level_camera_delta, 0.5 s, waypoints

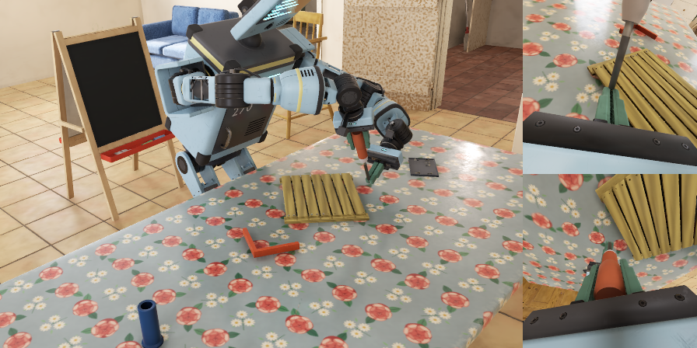R 272 588 1429, 27 91 33, -94 18 29, 34. L 323 735 1489, -56 50 -66, -77 0 64, 3. Base. Camera 810, -2 43 90, 100 4 0

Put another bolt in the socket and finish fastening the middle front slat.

R500500500500500500466 L500500500500500500510
